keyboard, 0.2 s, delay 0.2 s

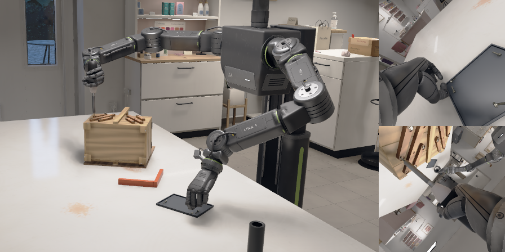R -361 323 1748, -40 21 -89, 91 16 -37, 0, tips 13 39 102, 17 47 104, 5 28 97, -11 39 103, -24 40 91. L 43 597 1307, 0 100 0, 58 0 81, 3, tips 14 -28 90, 15 -51 92, 6 -36 62, -9 -34 56, -18 -33 50. Base. Camera 622, 1 26 97, 100 -4 0

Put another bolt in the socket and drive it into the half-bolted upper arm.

R> f1 little 1 0 0
